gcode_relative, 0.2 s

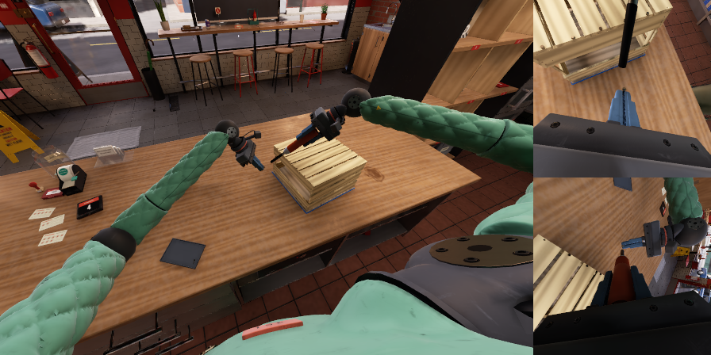R 644 -378 1098, 29 65 -70, 30 64 71, 30. L 705 -228 957, -25 -52 -82, -88 47 -3, 2. Base. Head -21 46. Camera 138 -36 1523, 64 -25 -73, -36 -93 0

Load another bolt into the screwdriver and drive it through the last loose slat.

T1 G91 G1 X-0.1 Y-0.4 Z-0.1 A0.0 B0.0 C0.0 S21.4
T2 G91 G1 X1.7 Y-9.3 Z3.3 A0.5 B1.4 C2.0 S0.0
